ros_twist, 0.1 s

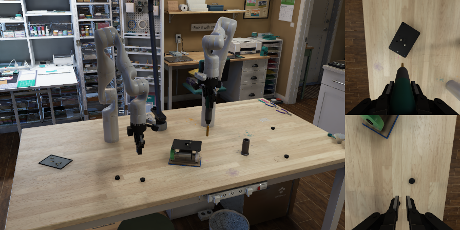R 505 -267 160, 1 -1 -100, 100 1 1, 15. L 449 126 328, 0 1 -100, -100 -2 0, 35. Camera 1773 -578 891, -86 33 -39, 35 94 1

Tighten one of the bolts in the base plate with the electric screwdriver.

right_twist: {linear: {x: 0.000, y: 0.000, z: 0.000}, angular: {x: 0.00, y: 0.00, z: 0.00}}
right_gripper: {position: 0.015}
left_twist: {linear: {x: -0.022, y: -0.165, z: -0.038}, angular: {x: 0.00, y: 0.00, z: 0.00}}
left_gripper: {position: 0.000}
